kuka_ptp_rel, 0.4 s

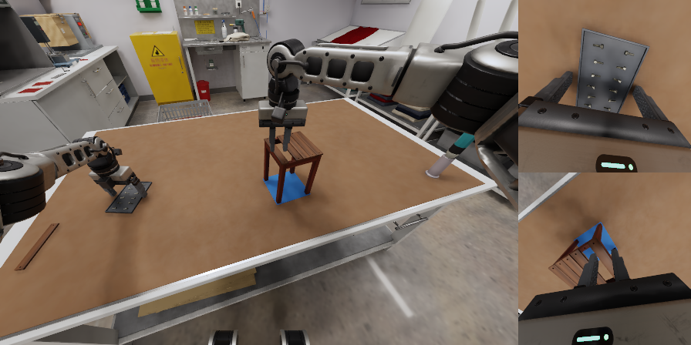R joints 101 15 -98 70 -79 88 -127, 522 -56 243, 0 0 -100, -3 100 -1, 25. L joints 74 37 -109 21 -67 68 -21, 535 493 19, 0 0 -100, -4 -100 0, 110. Torso joints 412. Base. Head 0 44. Camera 122 0 528, 72 0 -70, 0 -100 0

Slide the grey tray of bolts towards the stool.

L: PTP_REL {A1 -1.11, A2 -1.53, A3 0.54, A4 -3.17, A5 0.59, A6 0.21, A7 -1.59}
